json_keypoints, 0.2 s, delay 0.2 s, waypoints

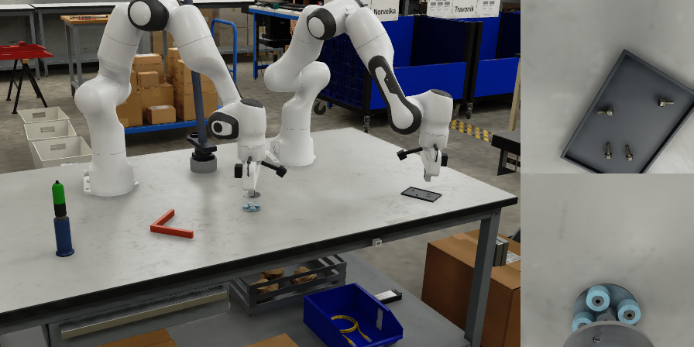R 419 -2 64, 0 0 -100, 85 -52 0, 7. L 580 566 75, -2 -4 -100, -83 56 0, 7. Camera 1992 -768 749, -84 42 -34, 45 89 1
{"right": {"points": [418.8, -2.9, 183.8, 407.4, 4.6, 63.8, 430.3, -9.5, 63.8]}, "left": {"points": [582.6, 570.7, 194.8, 568.6, 573.1, 74.9, 591.0, 558.1, 75.0]}}

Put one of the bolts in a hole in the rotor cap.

{"right": {"points": [418.8, -2.8, 163.8, 410.2, 2.8, 43.8, 427.3, -7.7, 43.7]}, "left": {"points": [583.2, 571.7, 169.7, 568.0, 573.7, 49.9, 591.6, 557.8, 50.0]}}
